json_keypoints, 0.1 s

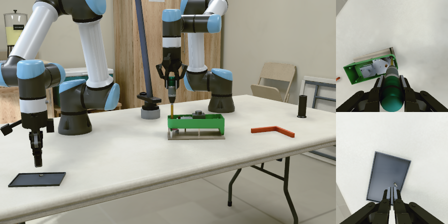R 549 -686 66, 0 0 -100, -97 23 0, 4. L 363 -91 230, 0 1 -100, -71 -71 0, 33. Camera 1699 -909 452, -84 50 -21, 51 86 0
{"right": {"points": [548.7, -686.3, 185.8, 560.3, -688.9, 65.8, 536.9, -683.5, 65.8]}, "left": {"points": [362.5, -91.7, 350.0, 344.0, -109.7, 229.9, 381.1, -72.5, 230.1]}}

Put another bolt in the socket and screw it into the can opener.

{"right": {"points": [543.9, -681.8, 179.8, 557.3, -680.6, 59.8, 530.4, -682.9, 59.8]}, "left": {"points": [362.8, -91.8, 345.1, 347.3, -106.5, 225.0, 377.9, -75.8, 225.2]}}
